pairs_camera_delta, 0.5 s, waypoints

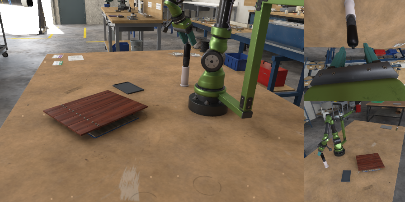R 187 -300 1268, 44 67 60, -54 -33 77, 55. Camera 459, 2 -92 -40

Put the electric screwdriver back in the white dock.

position x=+1 y=-32 z=-14 rotation rx=-0.1 ry=+0.3 rz=-0.2
